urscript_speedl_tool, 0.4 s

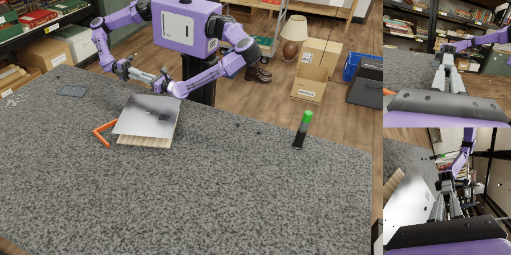R -236 726 1225, 84 1 -54, 1 -100 0, 15. L -216 724 1212, -85 -1 53, 53 -1 85, 16. Base. Camera 919, 1 65 76, 100 -1 0

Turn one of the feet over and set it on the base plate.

speedl(in_tool([0.001, -0.001, 0.001, 0.00, -0.01, 0.00]), a=5) # right
rq_move(163) # right
speedl(in_tool([0.000, 0.000, -0.001, -0.01, 0.00, 0.00]), a=5) # left
rq_move(226) # left
set_base([0.000, 0.000, 0.000])
